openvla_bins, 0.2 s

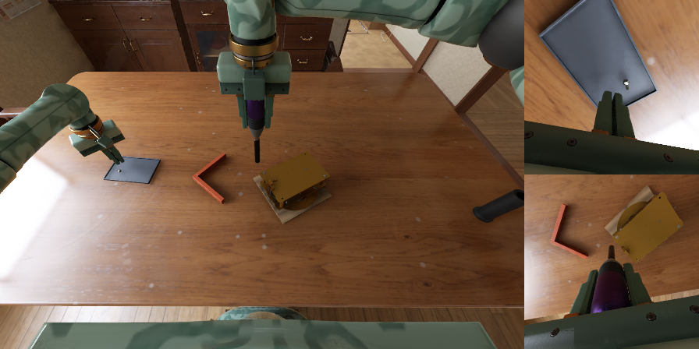R -12 -108 406, 0 58 82, 100 0 0, 34. L -459 -48 647, 0 57 82, -78 51 -36, 3. Base. Head 0 55. Camera 536, 0 -57 -82

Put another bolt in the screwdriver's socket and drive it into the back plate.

111 126 125 128 128 128 0 128 128 128 128 128 128 0 128 128 128 128 128
